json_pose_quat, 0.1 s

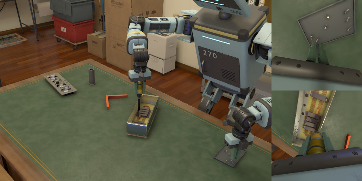R 541 -192 145, 1 3 -100, 89 -46 0, 32. L 520 381 41, 0 0 -100, -88 48 0, 7. Base. Camera 1550 775 918, -62 -62 -48, -71 70 2
{"right": {"position": [0.541, -0.192, 0.145], "rotation": [0.008, -0.855, -0.519, -0.011], "gripper": 0.032}, "left": {"position": [0.520, 0.381, 0.041], "rotation": [0.002, 0.511, -0.860, 0.000], "gripper": 0.007}, "base": [0.000, 0.000, 0.000]}

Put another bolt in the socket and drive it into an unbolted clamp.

{"right": {"position": [0.542, -0.192, 0.142], "rotation": [0.008, -0.855, -0.519, -0.015], "gripper": 0.000}, "left": {"position": [0.521, 0.381, 0.041], "gripper": 0.009}}
